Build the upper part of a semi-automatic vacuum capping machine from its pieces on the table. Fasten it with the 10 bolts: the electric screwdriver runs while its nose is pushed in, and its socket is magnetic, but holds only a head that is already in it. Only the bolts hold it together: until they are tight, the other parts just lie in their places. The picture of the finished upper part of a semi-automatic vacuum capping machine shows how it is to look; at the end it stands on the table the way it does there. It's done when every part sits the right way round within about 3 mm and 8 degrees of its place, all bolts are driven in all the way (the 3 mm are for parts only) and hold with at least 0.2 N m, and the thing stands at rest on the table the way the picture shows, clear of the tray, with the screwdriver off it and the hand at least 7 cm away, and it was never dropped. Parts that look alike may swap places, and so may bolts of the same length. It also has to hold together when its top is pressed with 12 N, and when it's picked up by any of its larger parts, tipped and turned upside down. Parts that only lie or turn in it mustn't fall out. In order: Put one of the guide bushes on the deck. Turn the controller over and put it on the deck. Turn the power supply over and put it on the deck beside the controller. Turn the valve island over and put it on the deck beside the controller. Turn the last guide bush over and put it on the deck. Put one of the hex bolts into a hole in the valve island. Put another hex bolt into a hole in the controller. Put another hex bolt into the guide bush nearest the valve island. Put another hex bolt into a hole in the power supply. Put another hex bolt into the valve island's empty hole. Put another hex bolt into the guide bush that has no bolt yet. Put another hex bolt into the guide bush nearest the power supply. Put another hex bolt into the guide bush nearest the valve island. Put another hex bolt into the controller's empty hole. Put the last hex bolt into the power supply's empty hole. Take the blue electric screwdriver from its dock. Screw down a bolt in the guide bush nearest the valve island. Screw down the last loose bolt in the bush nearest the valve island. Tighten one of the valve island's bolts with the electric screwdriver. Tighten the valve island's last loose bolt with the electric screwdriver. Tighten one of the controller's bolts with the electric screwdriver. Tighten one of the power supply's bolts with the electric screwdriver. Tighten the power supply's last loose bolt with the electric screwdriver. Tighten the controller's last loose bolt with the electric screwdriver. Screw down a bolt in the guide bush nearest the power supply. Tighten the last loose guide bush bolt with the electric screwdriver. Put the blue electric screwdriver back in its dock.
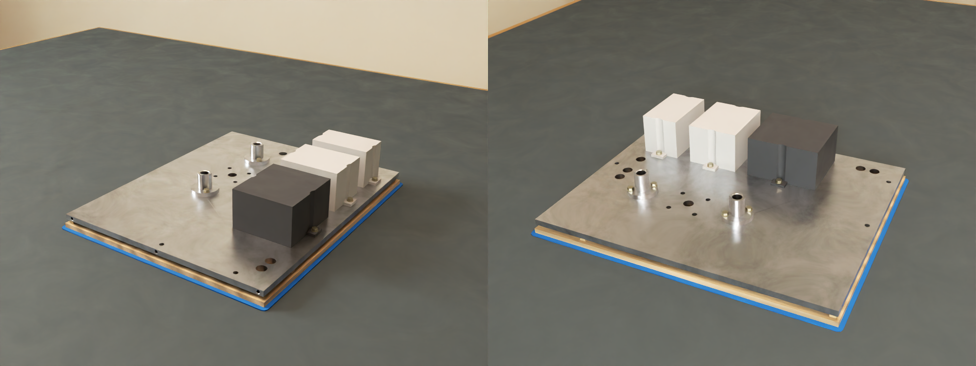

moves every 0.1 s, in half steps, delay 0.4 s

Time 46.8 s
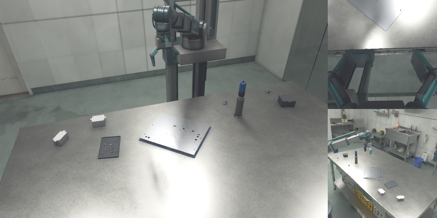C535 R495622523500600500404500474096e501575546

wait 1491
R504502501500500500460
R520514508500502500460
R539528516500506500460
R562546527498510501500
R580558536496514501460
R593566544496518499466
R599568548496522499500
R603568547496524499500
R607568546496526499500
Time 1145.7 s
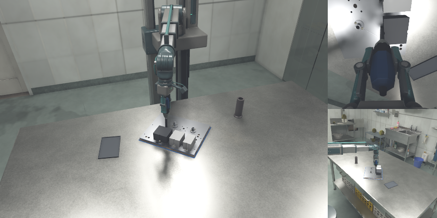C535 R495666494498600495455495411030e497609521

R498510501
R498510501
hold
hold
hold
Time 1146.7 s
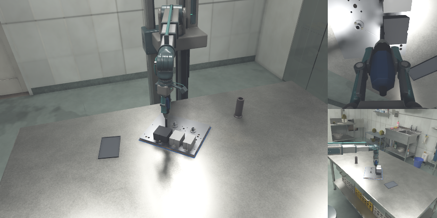C535 R495666494498600495455494411030e497609521

hold
R500510500
hold
R498510501503500501500
R499510503
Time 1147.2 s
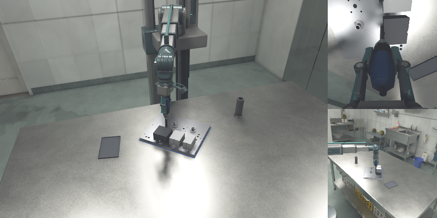C535 R495666494498600495455495411030e497609521

hold
hold
hold
hold
hold
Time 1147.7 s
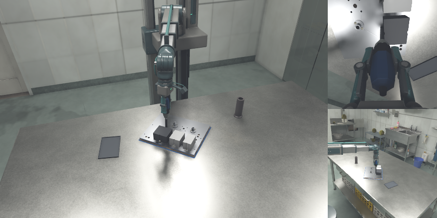C535 R495666494498600495456495410030e497609521

hold
R498512501
hold
hold
hold
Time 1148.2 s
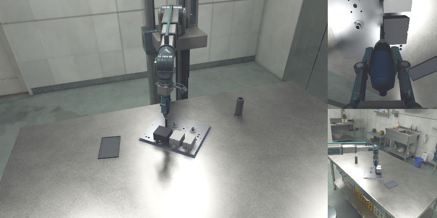C535 R495666494497600495456494410030e497609521

hold
hold
hold
hold
hold
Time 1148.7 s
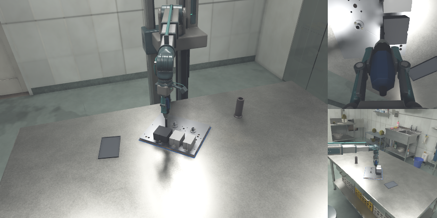C535 R495666494498600495456494410030e497609521

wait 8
R501498502
R501480504
R502454506504500501500
R503432509
R498420494504500499500
R489428474504500499500
R475452445506500498500
R464474426
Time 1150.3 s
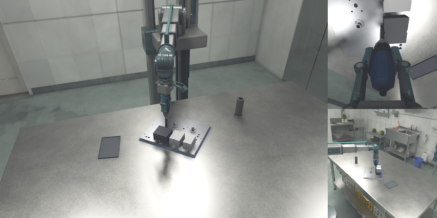C535 R495662494497600497456496410030e497604521

R457490413504500499500
R457498411503500497500
R464512426
R475530447504500499500
R486542471
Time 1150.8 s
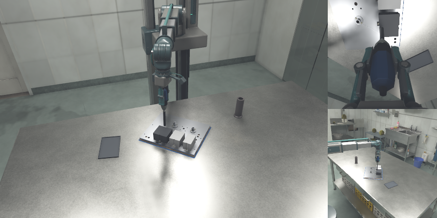C535 R491651486498600500456499410030e493596509

R496548489502500499500
R500542500
R501532504
R501520504
hold
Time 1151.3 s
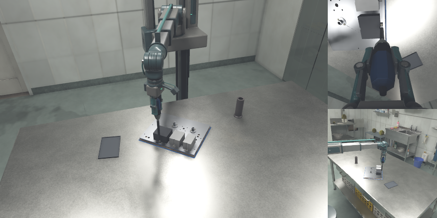C535 R485656473499600502456502410030e487601497

hold
hold
hold
hold
hold
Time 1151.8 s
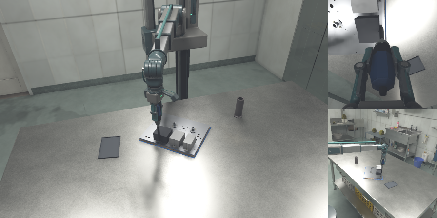C535 R485661474500600502456502410030e487605497

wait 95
R501500502
R501504502
R501506502
R501506502
hold
hold
hold
hold
hold
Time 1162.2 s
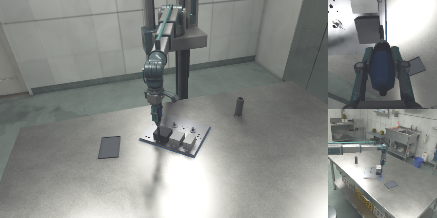C535 R485663474500600502456502410030e488606498

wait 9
R503498501
hold
hold
hold
hold
hold
hold
hold
hold
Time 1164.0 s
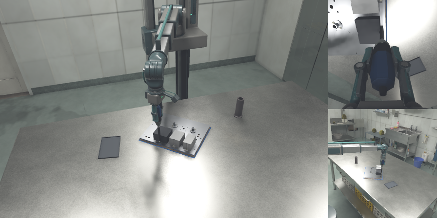C535 R486663474500600502456502410030e488606498

hold
hold
hold
hold
hold
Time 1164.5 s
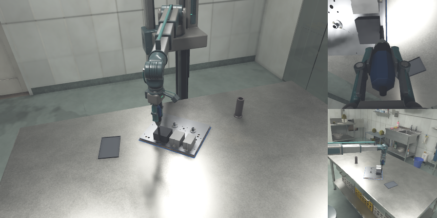C535 R486663474500600502456502410030e488606498

R500502500
R500508500
R500512500
R500512500
R500514500
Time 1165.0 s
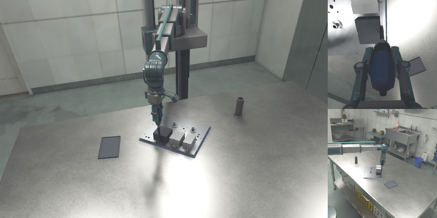C535 R486663474500600502456502410030e488606498

hold
hold
hold
hold
R500508500
